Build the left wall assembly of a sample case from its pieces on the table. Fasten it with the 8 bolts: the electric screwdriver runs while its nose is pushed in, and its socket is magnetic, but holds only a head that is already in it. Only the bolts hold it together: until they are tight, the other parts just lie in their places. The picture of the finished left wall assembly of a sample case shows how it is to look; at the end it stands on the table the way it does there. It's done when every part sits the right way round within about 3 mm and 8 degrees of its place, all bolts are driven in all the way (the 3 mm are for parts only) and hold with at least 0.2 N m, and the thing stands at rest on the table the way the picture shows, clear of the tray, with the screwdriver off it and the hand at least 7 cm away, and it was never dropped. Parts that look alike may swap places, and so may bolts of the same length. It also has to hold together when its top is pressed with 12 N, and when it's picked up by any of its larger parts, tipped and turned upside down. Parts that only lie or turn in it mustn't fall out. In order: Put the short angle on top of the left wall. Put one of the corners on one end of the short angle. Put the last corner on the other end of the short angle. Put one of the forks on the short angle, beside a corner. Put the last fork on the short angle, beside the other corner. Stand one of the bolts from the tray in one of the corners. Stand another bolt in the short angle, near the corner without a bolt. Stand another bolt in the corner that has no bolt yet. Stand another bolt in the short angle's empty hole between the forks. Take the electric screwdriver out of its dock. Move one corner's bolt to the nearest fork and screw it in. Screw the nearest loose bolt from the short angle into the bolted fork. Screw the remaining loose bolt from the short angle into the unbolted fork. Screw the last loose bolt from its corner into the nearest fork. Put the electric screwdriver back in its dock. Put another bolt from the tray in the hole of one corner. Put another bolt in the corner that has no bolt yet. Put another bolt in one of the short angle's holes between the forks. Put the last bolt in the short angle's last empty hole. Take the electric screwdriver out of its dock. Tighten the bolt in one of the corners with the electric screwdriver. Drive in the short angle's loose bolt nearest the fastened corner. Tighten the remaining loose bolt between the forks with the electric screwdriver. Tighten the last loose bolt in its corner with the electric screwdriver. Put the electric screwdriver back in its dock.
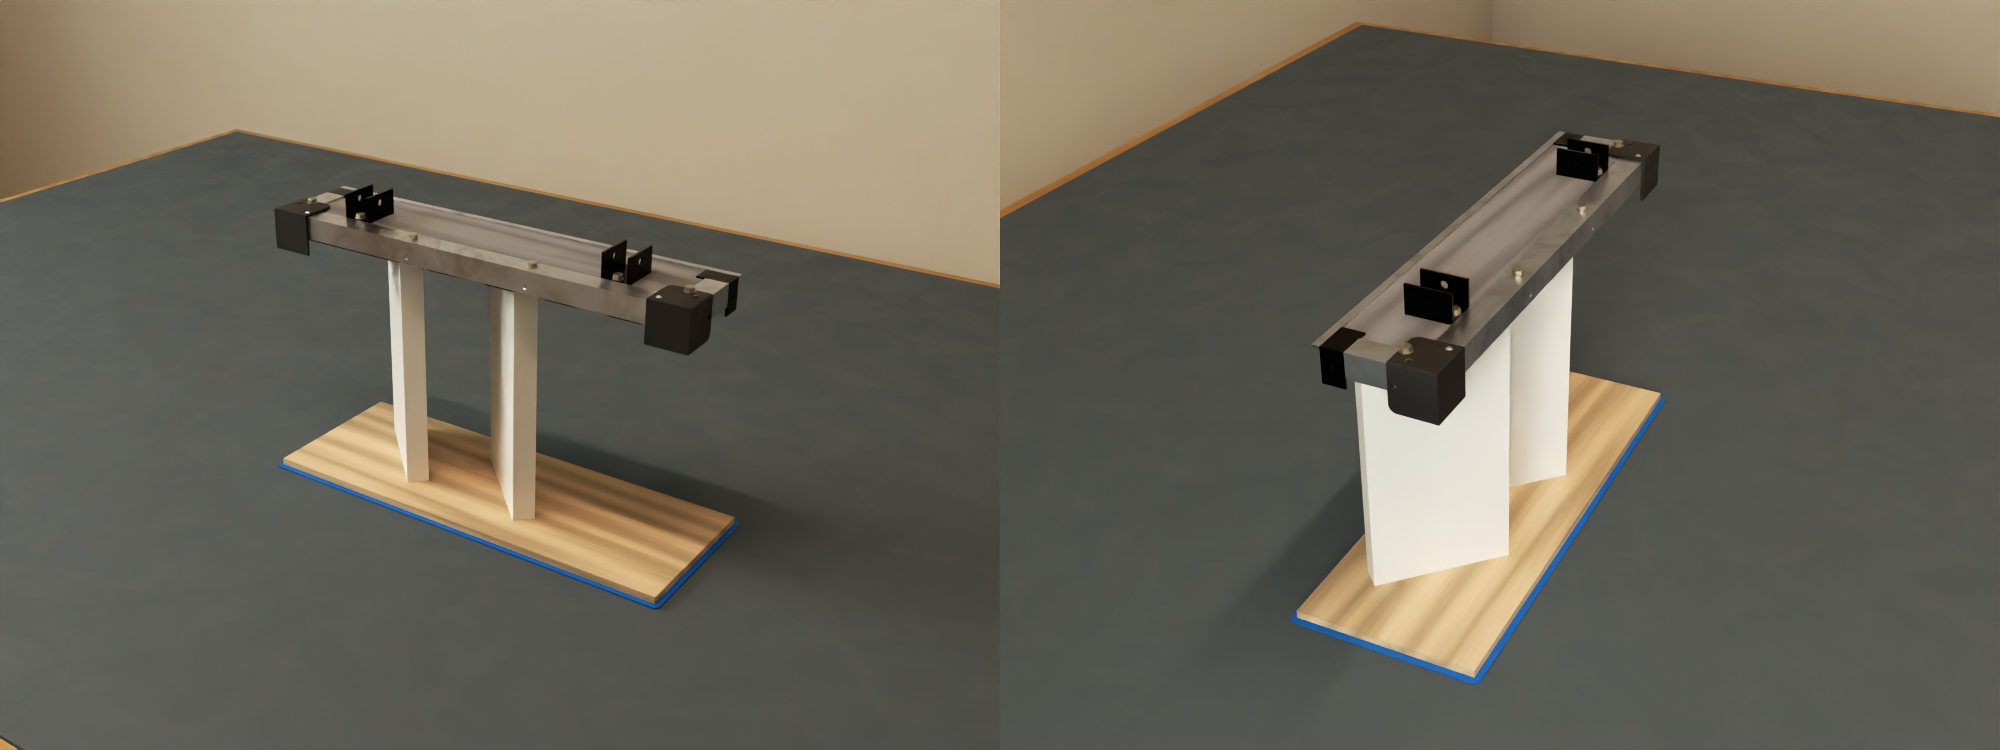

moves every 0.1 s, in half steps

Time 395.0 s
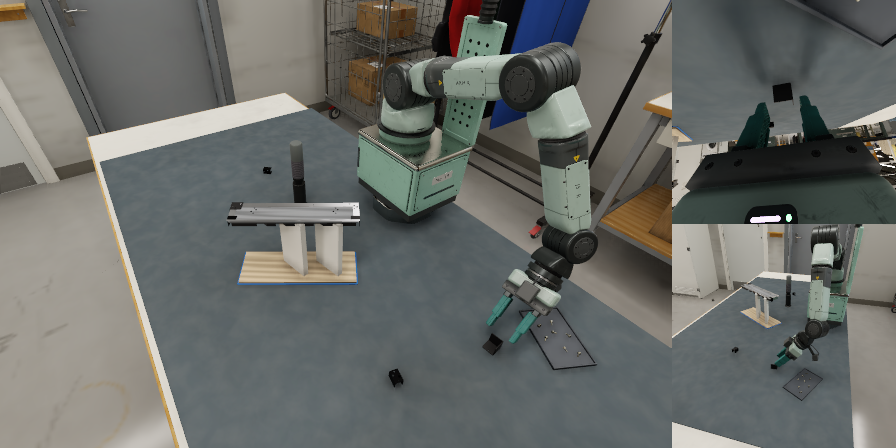C540 R589670361450577460563501422044e591555417

hold
hold
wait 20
R497506497
R495514494
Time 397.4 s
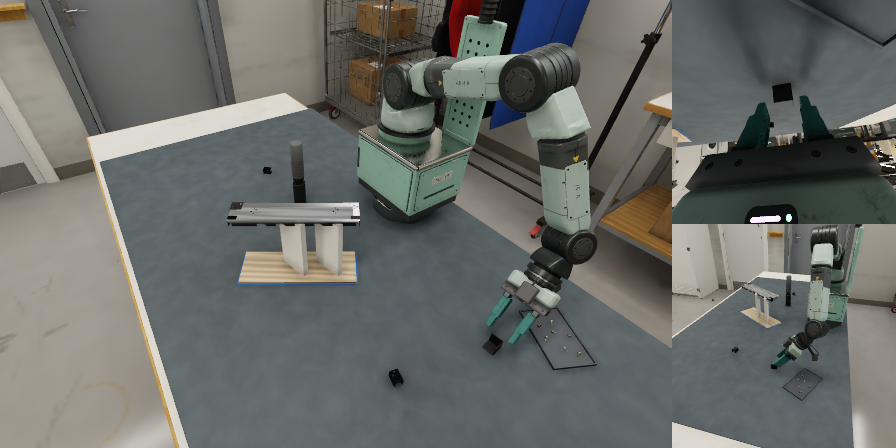C540 R589670360450577460563501422044e591555416

R489522491
R489526491497500500500
R489524491
R493516495
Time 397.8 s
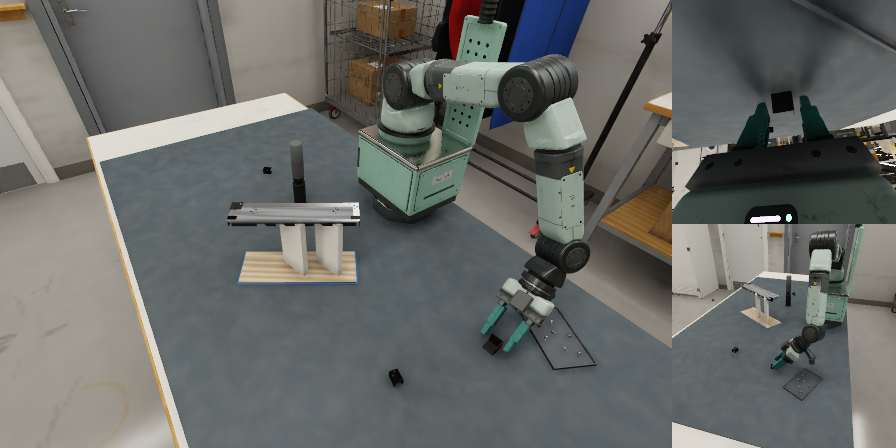C540 R587675359450576459563500422044e592559415

R493510495
R496506496
hold
R500502500
R500502500500500500460
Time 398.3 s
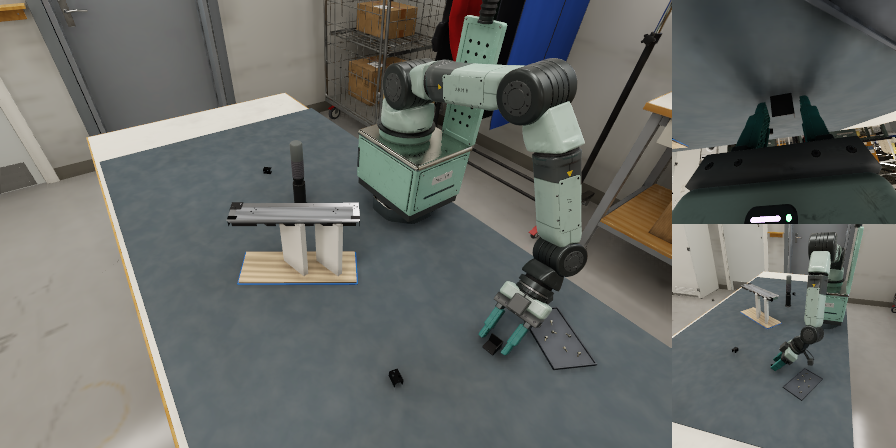C540 R586676358450576459563500422044e591560414

R500500500500500500460
R500500500500500500460
R500500500500500500460
R500500500500500500472
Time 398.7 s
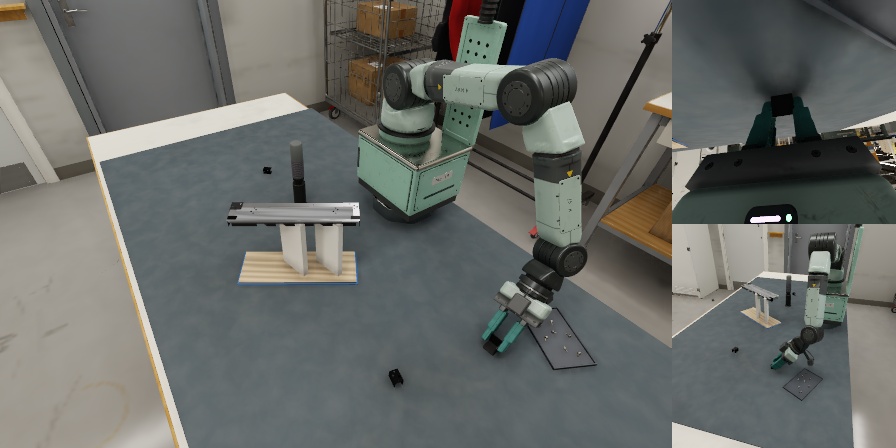C540 R586676358450576459563500422027e591560414

hold
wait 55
R500492500
R500480500501500499500
R497460503505502493500
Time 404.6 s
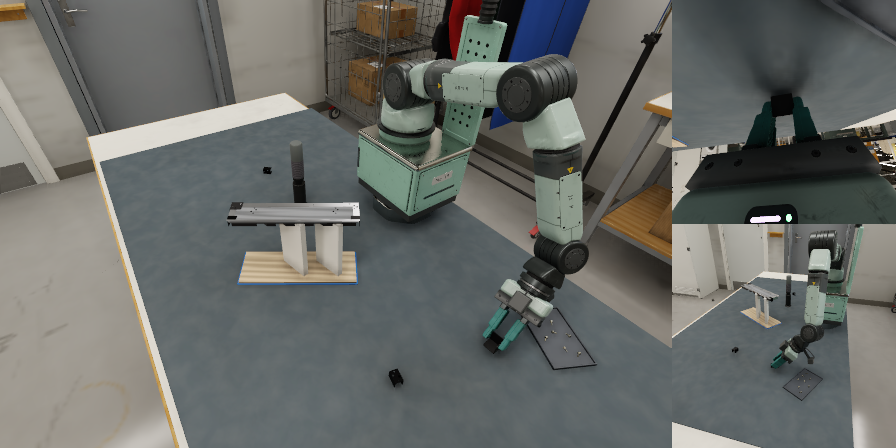C540 R586673358451577460563500422027e591559415

R491446505509504483500
R481436512517506471500
R474434516525508459500e373414496
R471438518529510452500
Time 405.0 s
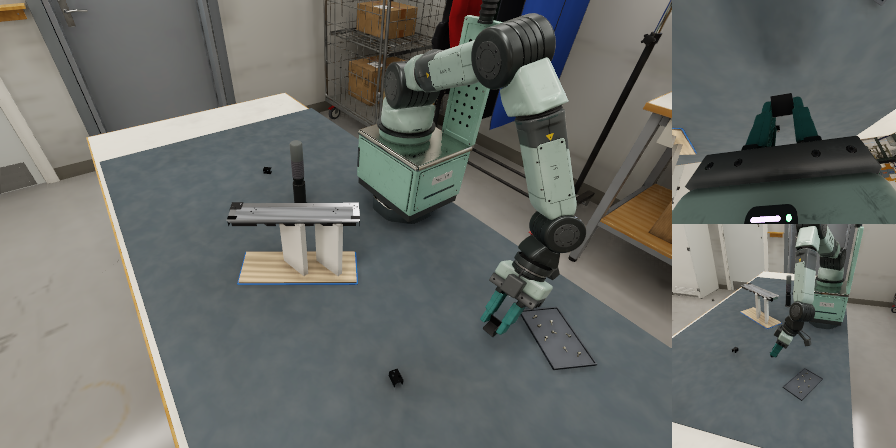C540 R582661361468591473559496419027e575543415

R471448521531512448500
R476464524530510449500
R475476523530510446500
R478488523530510446500
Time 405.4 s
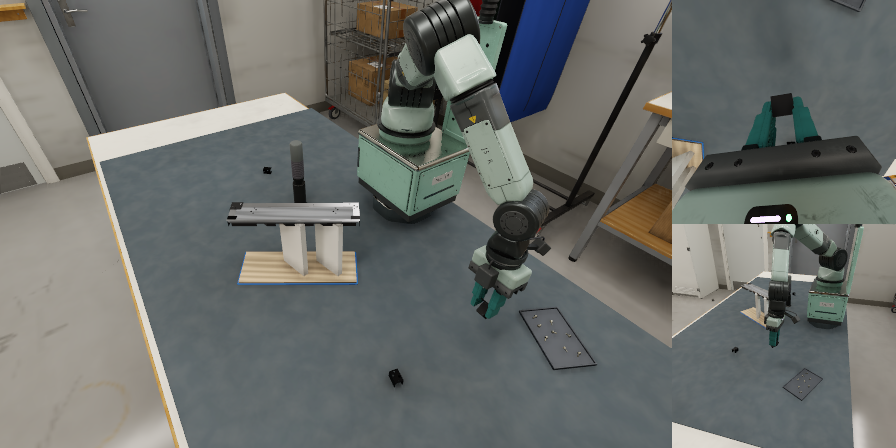C540 R577654365501600494551494414027e544537415

R476498521528512448500e346556502
R476510521528512448500
R478522523528510448500
R479534522528510448500
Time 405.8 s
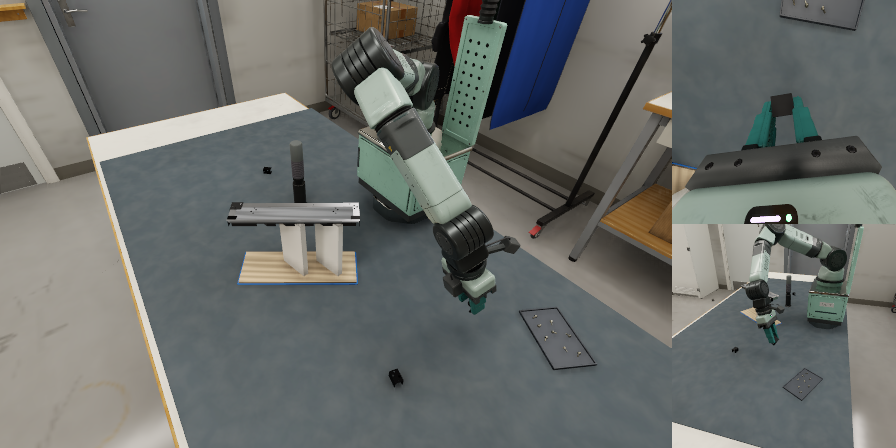C540 R572656370537592512542495409027e515551416

R478544520528510448500
R479554519527510449500
R479560519522510453500
R484556515516506464500e456620520
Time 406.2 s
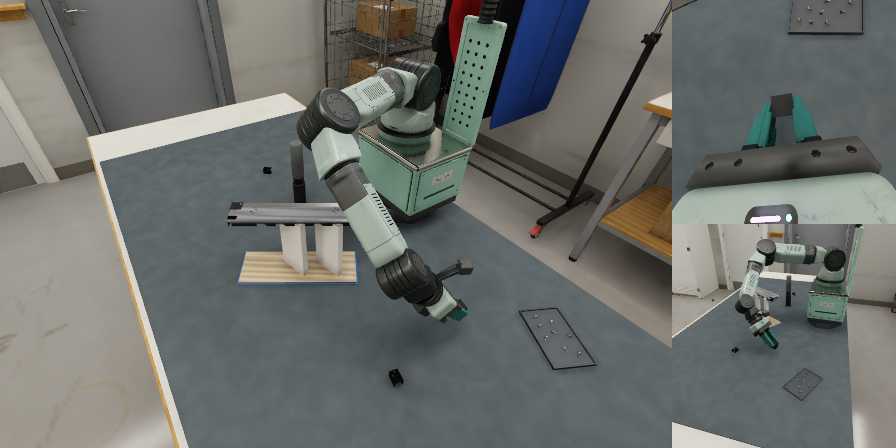C540 R568667373567571523534498406027e497577419

R488550511513504475500
R494536505508502488500
R497528503
R500518500
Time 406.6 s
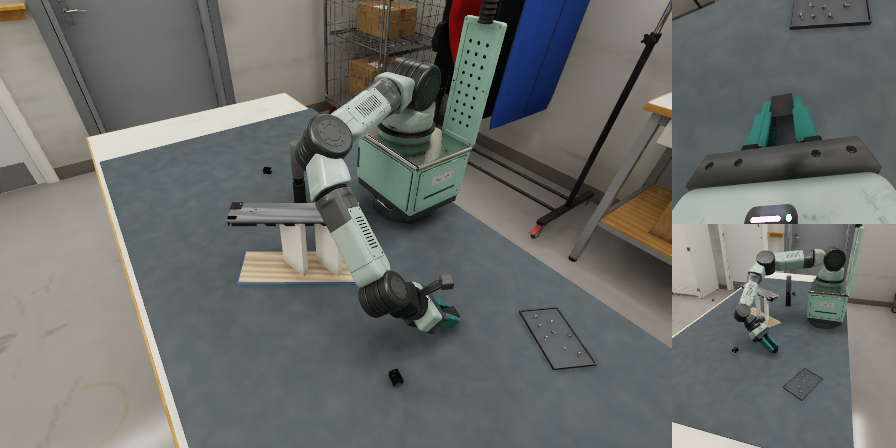C540 R566674374573564525533500406027e494591421

R500512500
R500506500
hold
hold
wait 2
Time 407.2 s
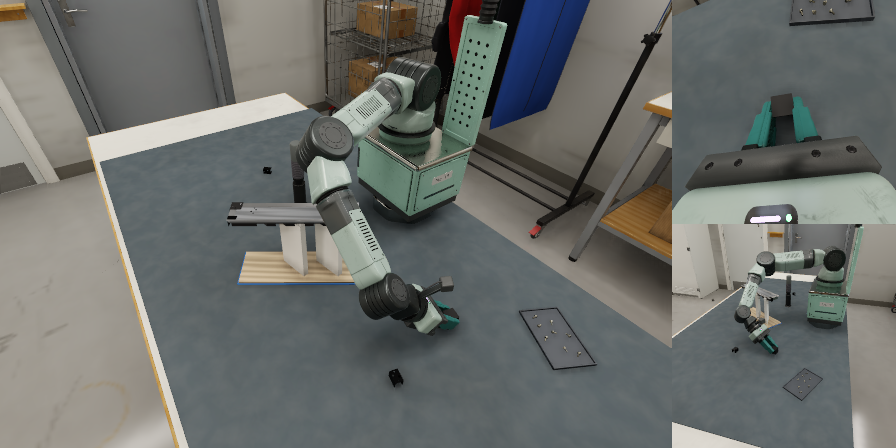C540 R566675374572564525533500406027e495592421

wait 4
R500502500
R501504499
R503506500
R501506501
R500508500
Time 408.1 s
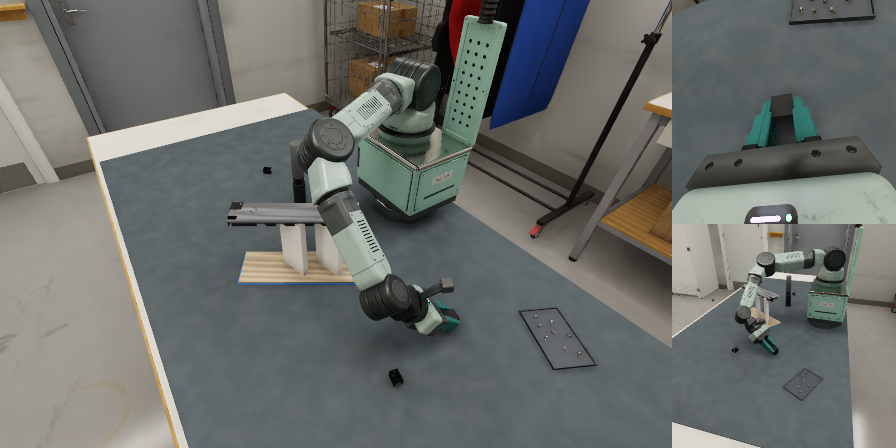C540 R567676374572564526533500406027e495593420

R499508499
R500500500
hold
hold
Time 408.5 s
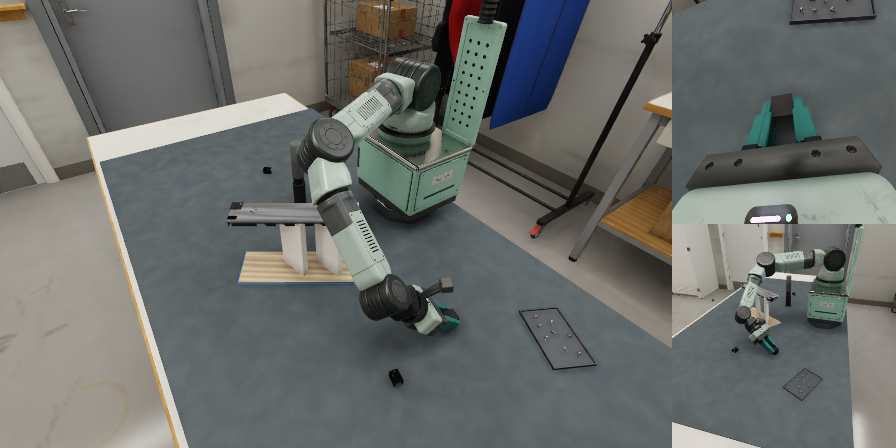C540 R567676375572564525533500406027e495593421

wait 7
R499500499500500500515
hold
hold
hold
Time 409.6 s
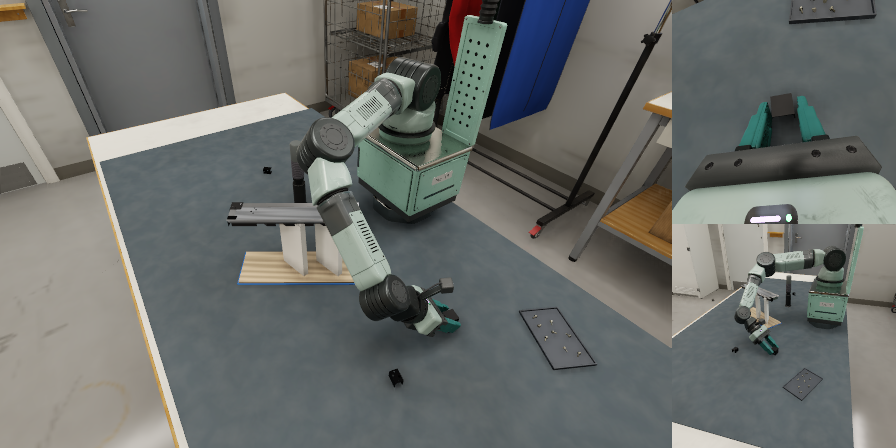C540 R567676374572564525533500406042e495593420

hold
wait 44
R496494498
R492488497
R485476495
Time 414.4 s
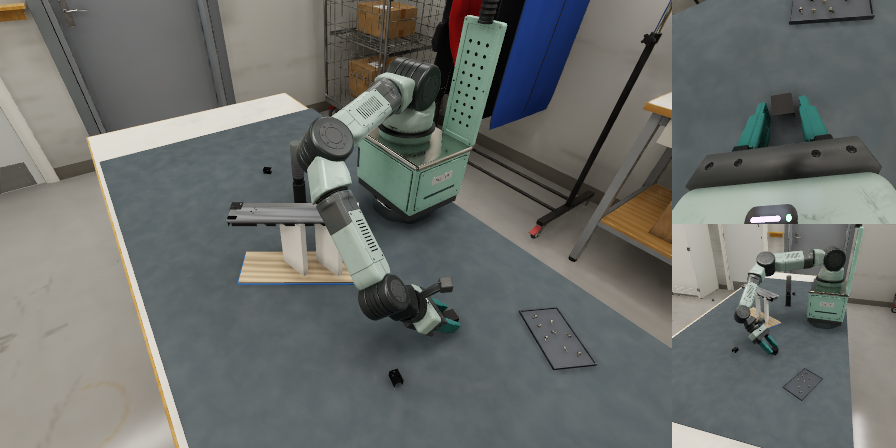C540 R566675374572564525533500406042e495592421

R478466493500500500505
R474462492
R475466490
R489480497
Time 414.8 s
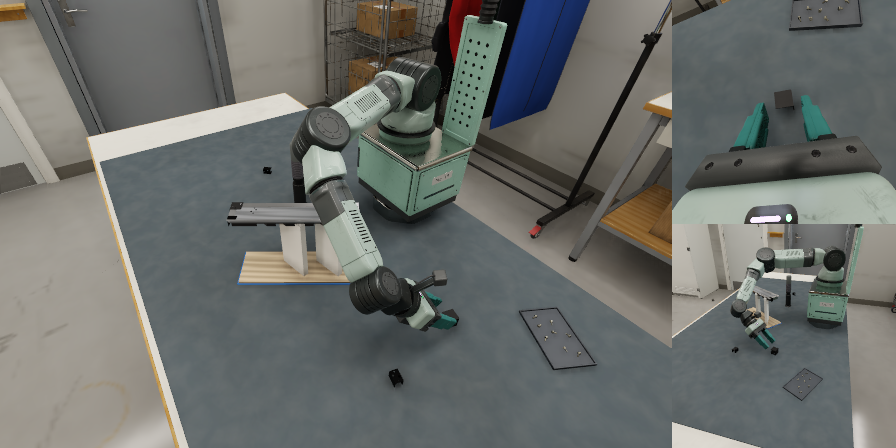C540 R561668372572564525533500406047e493587422

R501494501500500500497
R510502505
R508504503
hold
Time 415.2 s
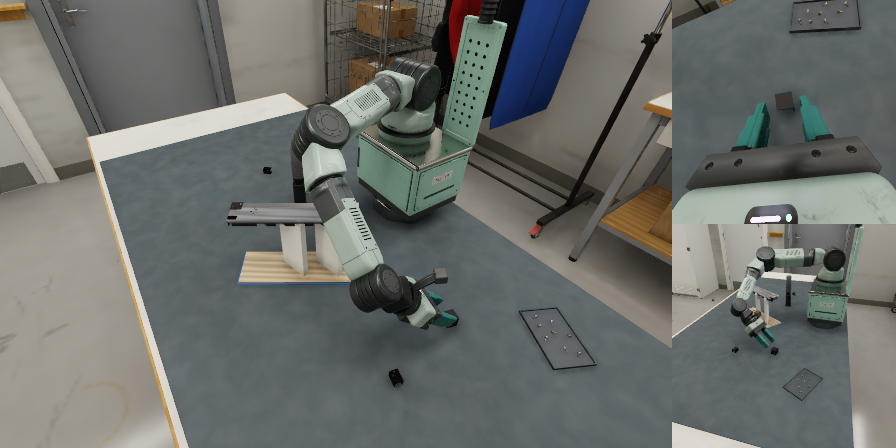C540 R562667373572564525533500406044e493586422

hold
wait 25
R501502501
R506508500
R510516502
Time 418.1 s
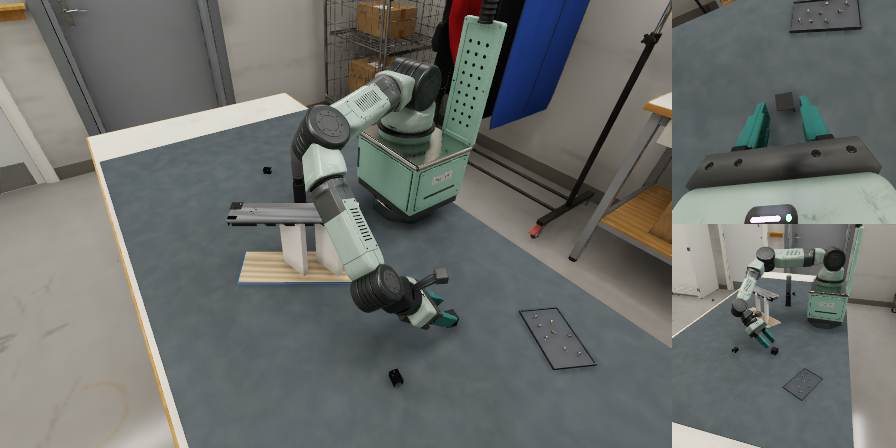C540 R562668373572564525533500406044e493587422

R518524505
R522530507
R522528507
R518522505
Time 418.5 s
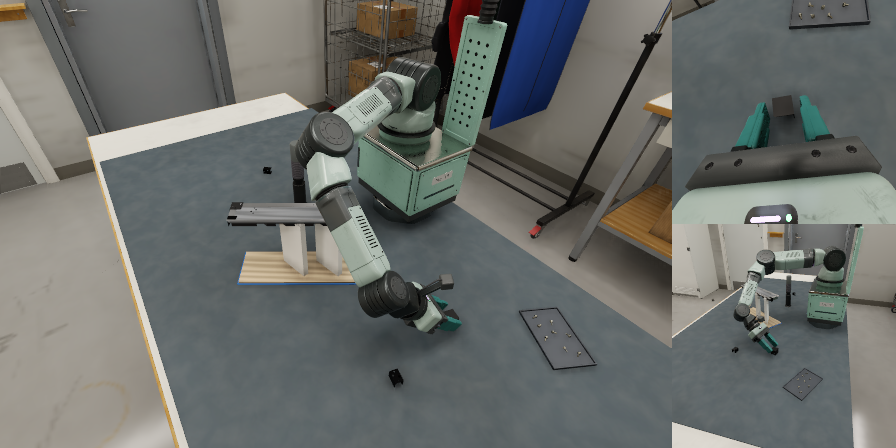C540 R566673374572564525533500406044e495590420

R511514503
R507508502
hold
R501502501
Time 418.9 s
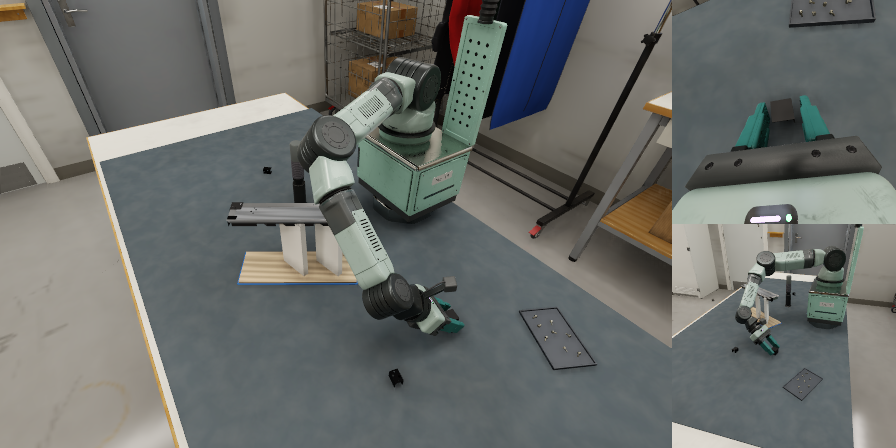C540 R568676375572564525533500406044e496591420

R500502500500500500460
R500500500500500500460
R500498500500500500460
R500500500500500500460
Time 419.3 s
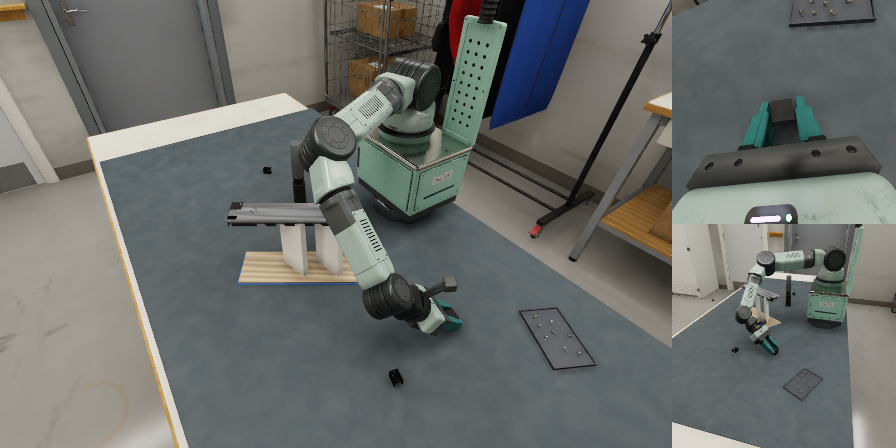C540 R568676375572564525533500406028e496591420

hold
hold
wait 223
R500500500
R500494500e494500505
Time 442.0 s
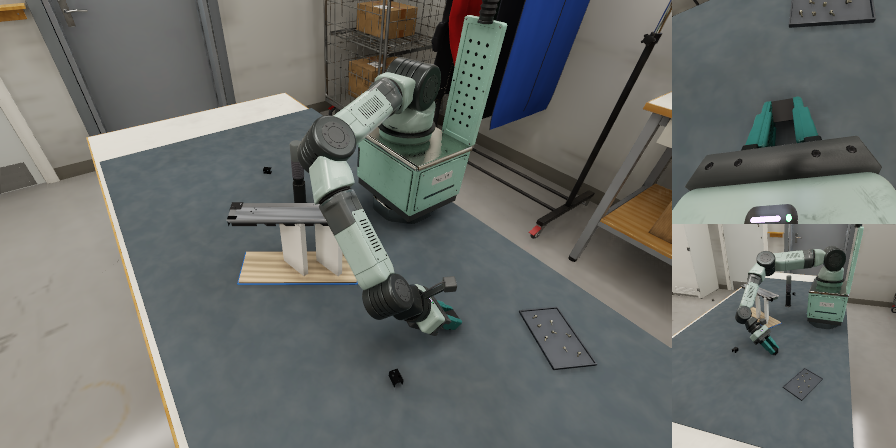C540 R568676375572564525533500406027e496591420

R499484501
R496470504495498507500
R488460505488496516500
R480460507479494527500
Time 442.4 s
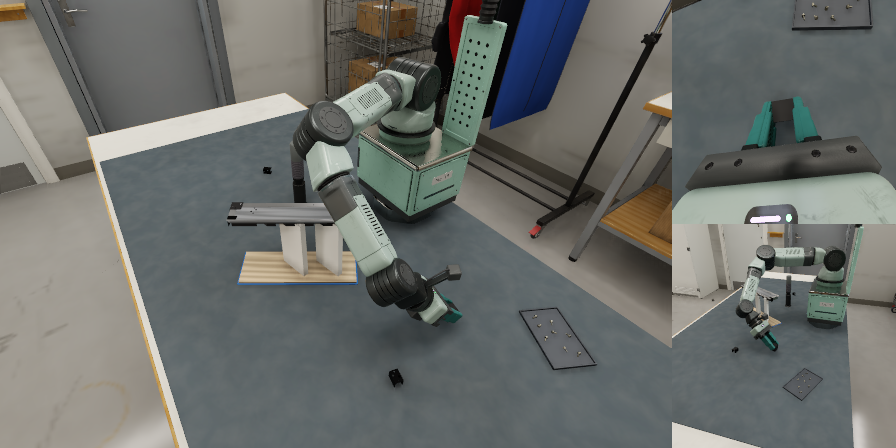C540 R566669375567571522535497406027e494584421

R473462508471490537500
R468462510468488542500
R467460514465490545500
R462456518461490540500e544356525
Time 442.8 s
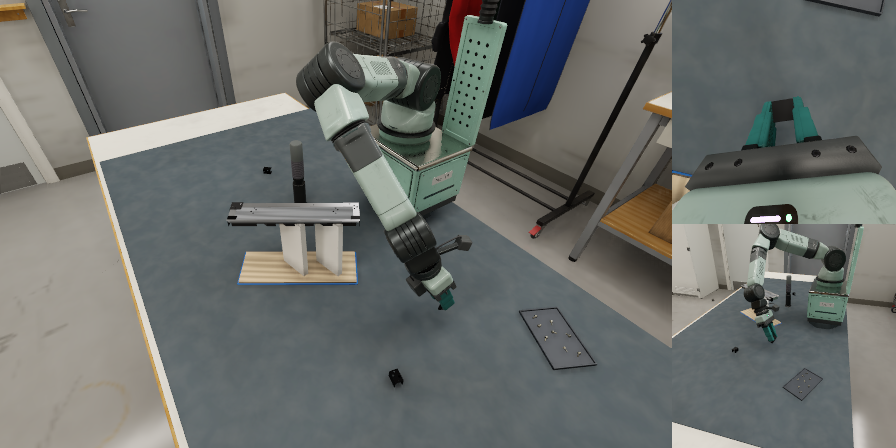C540 R560662378541591506544486411027e499558422

R458446519457490539500
R455438525454488533500
R453430529451486526500
R449424536449482519500
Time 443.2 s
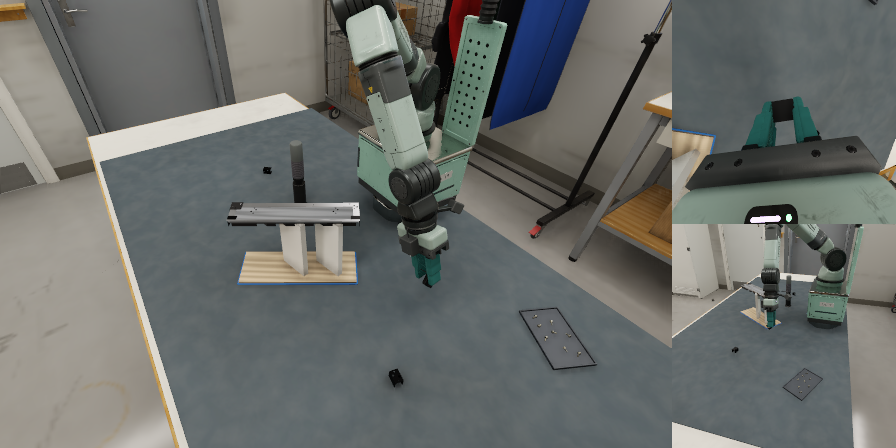C540 R550648383522595477556468424027e513527432

R450422540451480512500
R449418546450476504500e558414579
R451416550451472496500
R453422556455468489500e467462589
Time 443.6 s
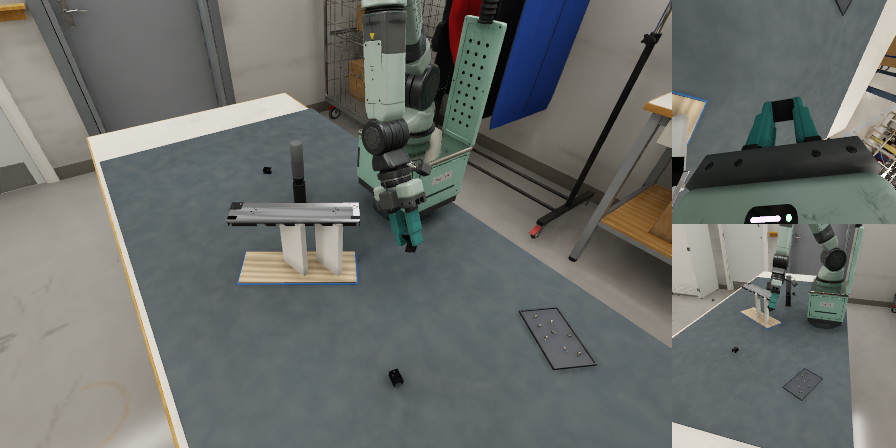C540 R540632393528582450568446450027e524508450

R456428561460464482500
R458436567466464471500
R458444573472464463500
R461456576480464456500
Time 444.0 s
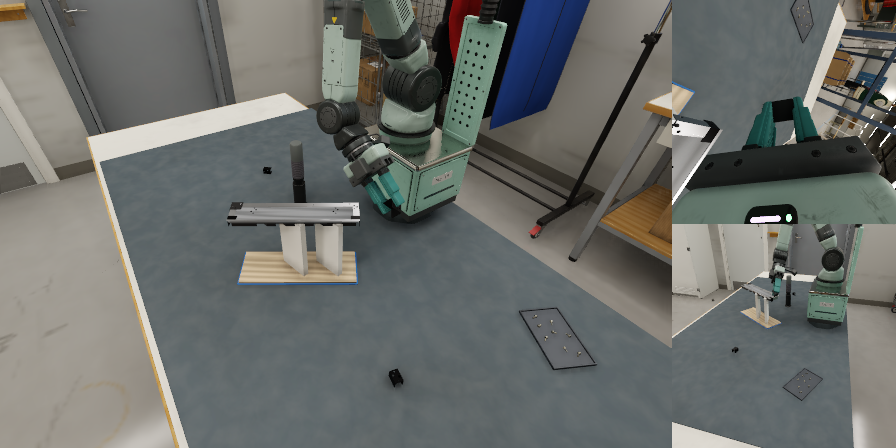C540 R531618407556561444563425481027e513506465

R461464579484466452500
R462472575490472450500
R464478573493476447500
R468486569494480443500
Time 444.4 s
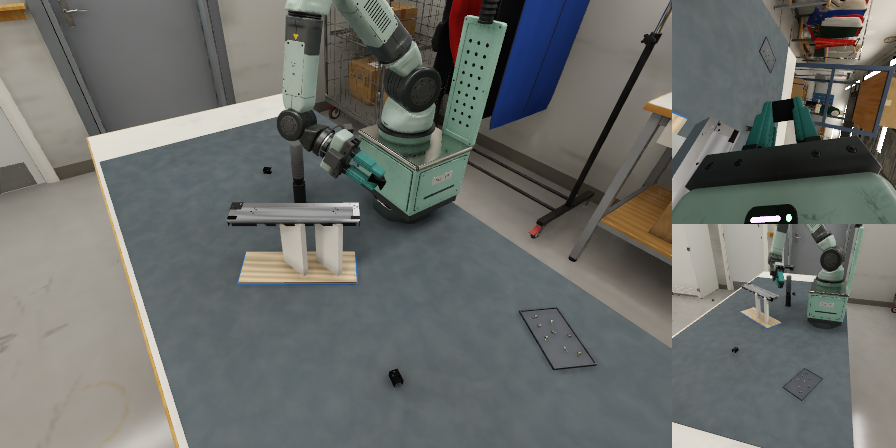C540 R524612423583532453535406497027e496515469

R471496566496484442500
R477522555497490449500
R482554543498494459500
R488578522498498474500
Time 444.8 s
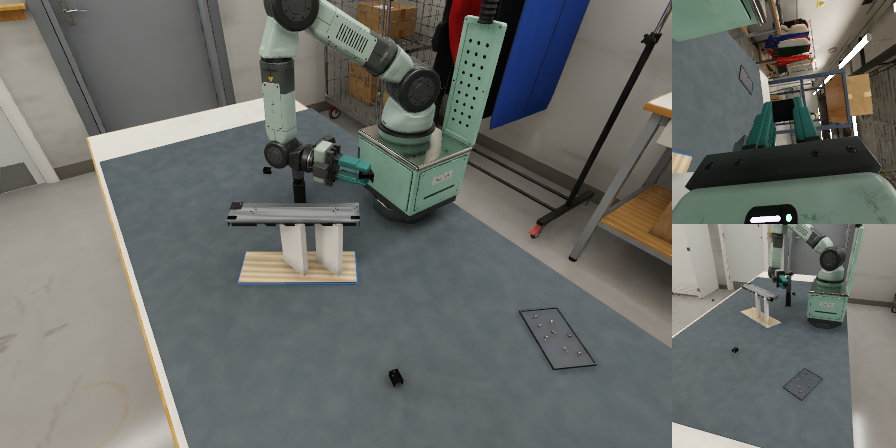C540 R520619434591502459502400499027e477534470

R493588504
R491578490500506500500
R488554481500512503500
R487532482501514501500
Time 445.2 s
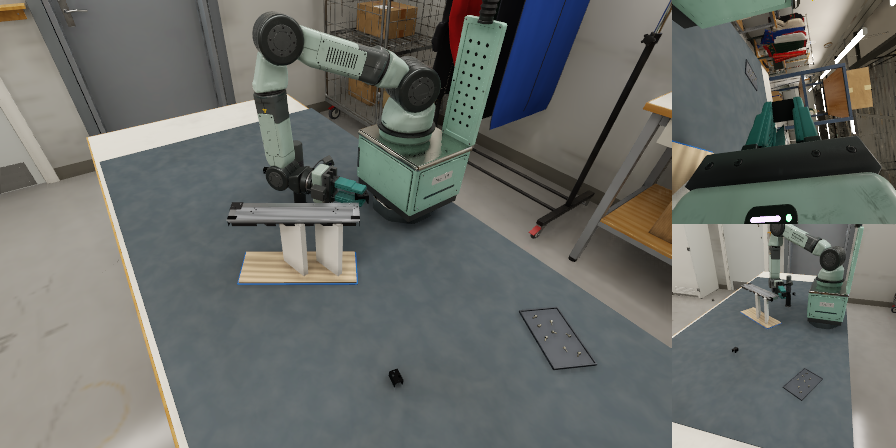C540 R518633432589500454500400500027e469551468

R489518485500512500500
R492508488500510500500
R496504493500508500500
hold
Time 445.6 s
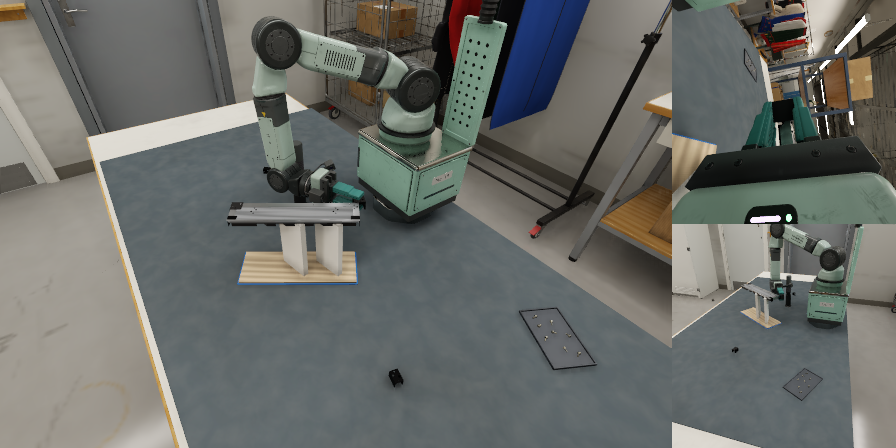C540 R517634430586500449500400500027e468553470

hold
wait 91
R499500499500500500508
R497500497500504500500
R496500493500508500500
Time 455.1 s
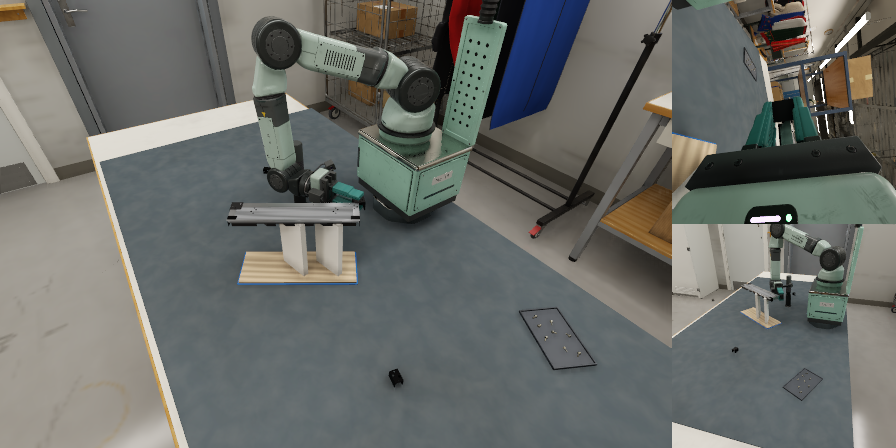C540 R516634429585500448500400500027e468553470

R495500491500510500500
R493500490500510500500
R493502490499510501500
R492502488497512500500
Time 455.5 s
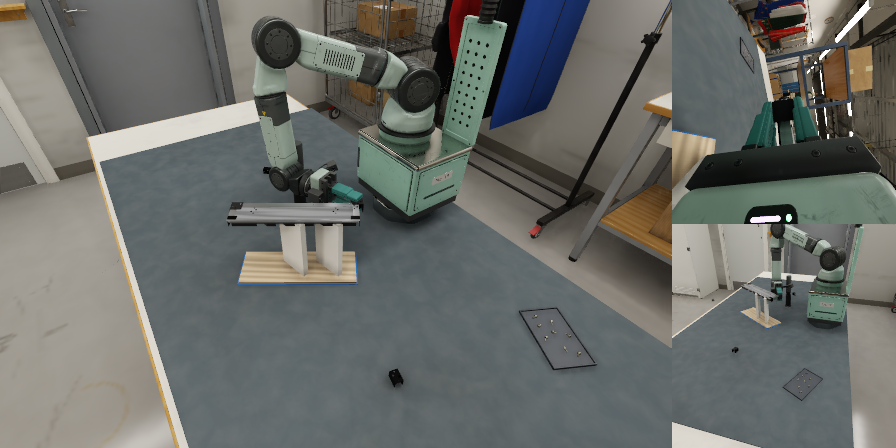C540 R515634427581500442500400500028e467554471

R493500490499512499500
R493500490500512500500
R495500491
R496500493
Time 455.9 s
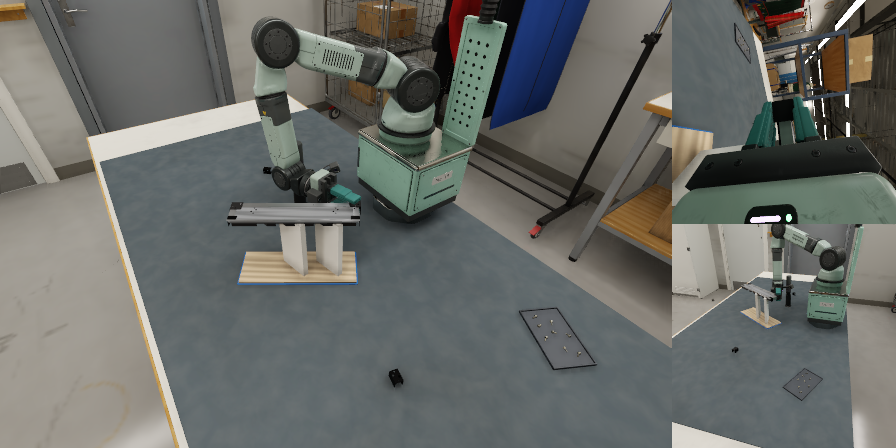C540 R514635425577499436500400501028e467554473

R496500496
R497500497
R499502499
R499504499
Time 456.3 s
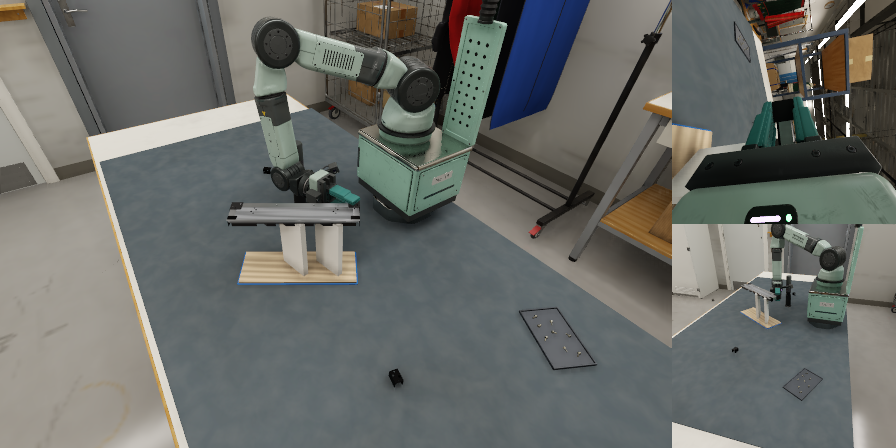C540 R513635425577499436500400501028e467554473

hold
R500504500
R501504499
R501504499
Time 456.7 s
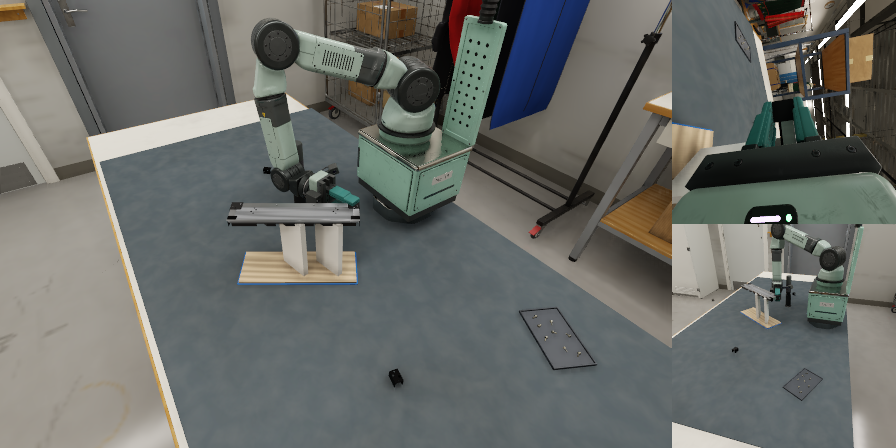C540 R513635425577499436500400501028e466555473

hold
R500504497
hold
hold
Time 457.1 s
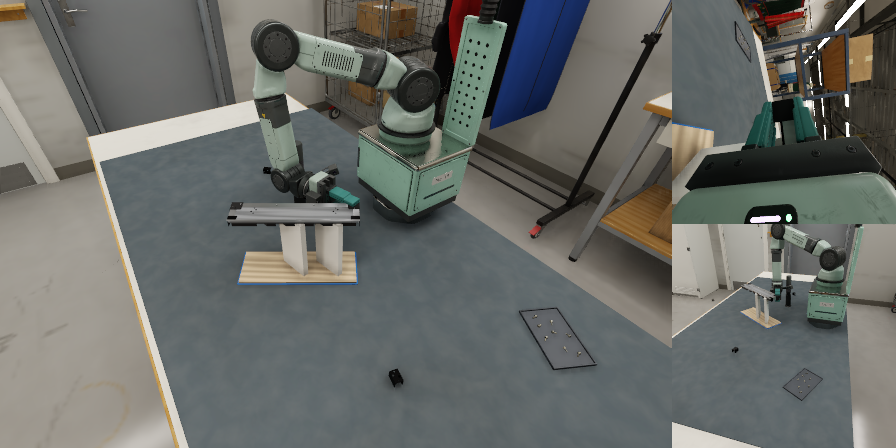C540 R513636425577499436500400501028e466555472

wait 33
R500502500501502499515
R500500500501502499508
hold
hold
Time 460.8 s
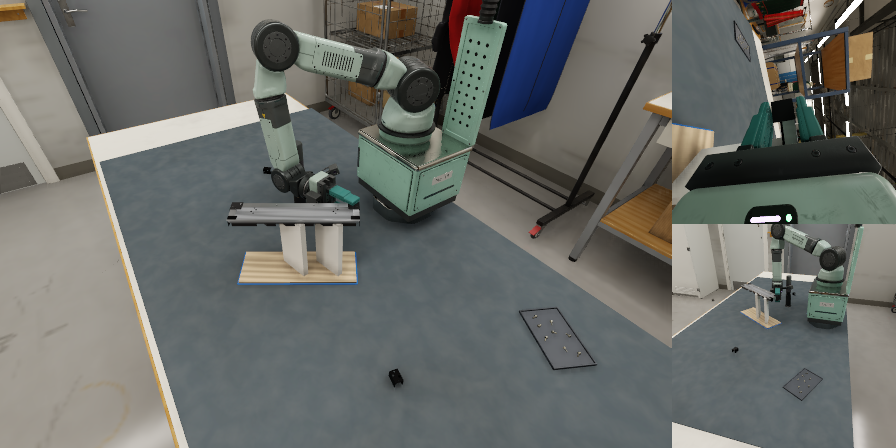C540 R513636425577499436499400501036e466555473

hold
hold
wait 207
R501500501500496500500
R505500509500492500500
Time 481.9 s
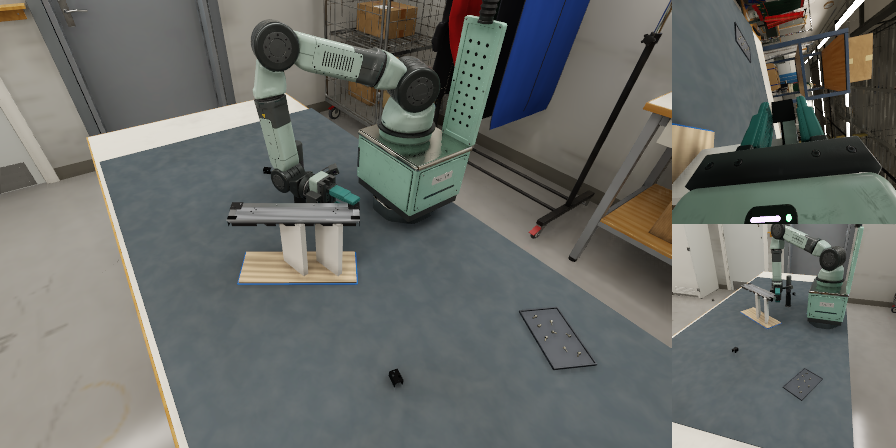C540 R514636425578499437499400500036e466555472

R510500518501486501500
R518498529501476501500
R525490540500468500500
R526478544500466500500
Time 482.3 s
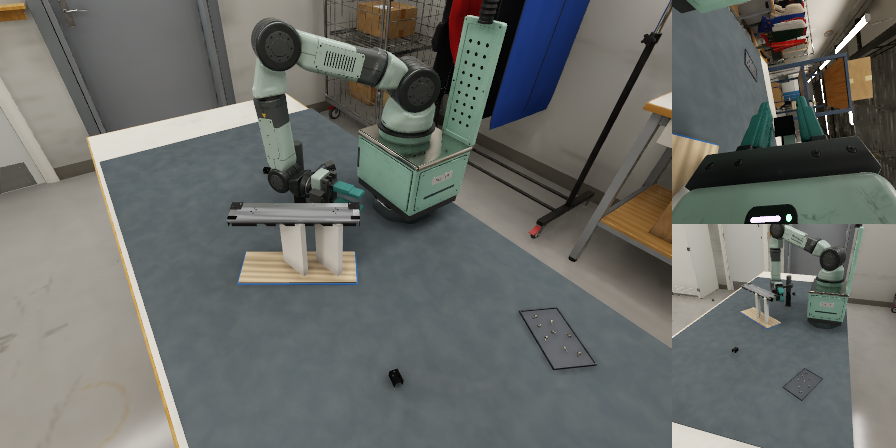C540 R517634431587499451499400500036e467554469

R521454538499474501500
R512422522
R488406508495502507507e541404530
R460406504489514518500
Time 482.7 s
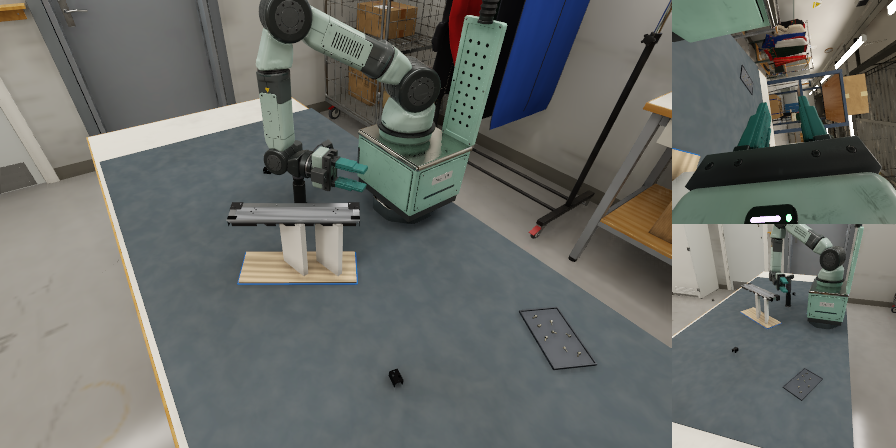C540 R518619436590502457504400502043e474540470

R432422508482522527500
R411442515478526533500
R398458522478528539500
R394466528481528541500
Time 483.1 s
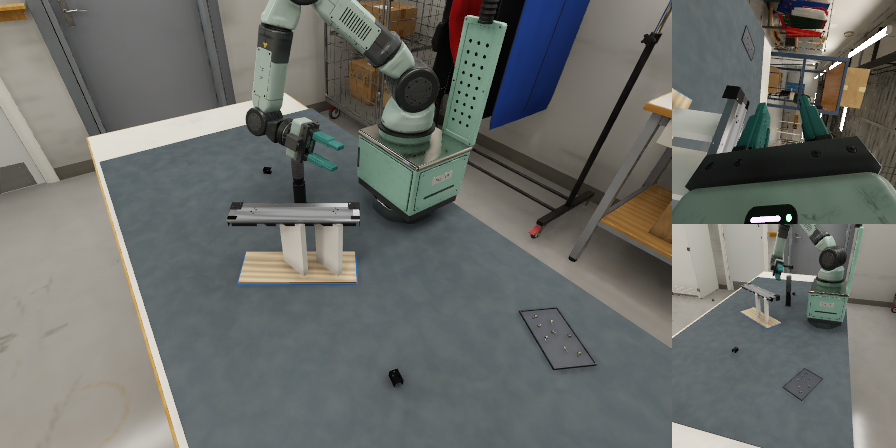C540 R499608439578516440530405513043e482524483

R390474540482526546500
R393486551485524546500
R401498560489522542500
R402508567492520542500
